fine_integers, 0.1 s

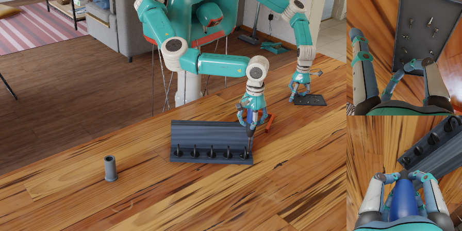R 584 -279 929, 0 1 -100, -75 66 0, 28, tips 0 -20 123, 20 0 123, 0 21 123, -22 0 122. L 458 274 779, 0 0 -100, 99 16 0, 5, tips 0 9 111, 93 0 111, 0 -9 111, -92 0 112. Base. Camera 1241 -1269 1702, -62 57 -54, 68 73 0
58430,-27943,92944,-12956,28547,51,2804,0,-2026,12307,1989,0,12252,0,2118,12276,-2160,0,12213,45803,27385,77909,-20302,-23937,-1,455,0,885,11102,9297,0,11139,0,-910,11128,-9225,0,11200,0,0,0

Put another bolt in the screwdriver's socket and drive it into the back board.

58386,-27948,92584,-12954,28543,53,1324,100,1172,10107,-2211,-100,8752,500,-2087,8774,1739,-100,9114,45790,27392,77919,-20302,-23940,-2,495,0,880,11165,9625,0,10815,0,-936,11146,-9614,0,10810,9,-2,2
